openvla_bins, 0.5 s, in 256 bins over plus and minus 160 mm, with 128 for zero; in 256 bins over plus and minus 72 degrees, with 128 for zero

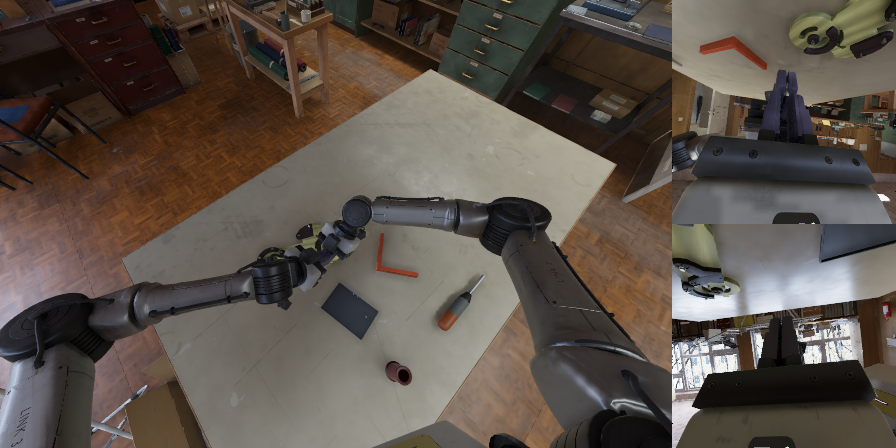R -32 101 636, -52 78 36, 72 62 -31, 2. L -44 96 600, 48 -9 88, -72 -62 32, 13. Base. Head -16 62. Camera 734, 0 -47 -88

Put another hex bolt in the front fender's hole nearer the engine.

128 128 128 128 128 128 0 129 127 130 128 127 128 1 128 128 128 128 128
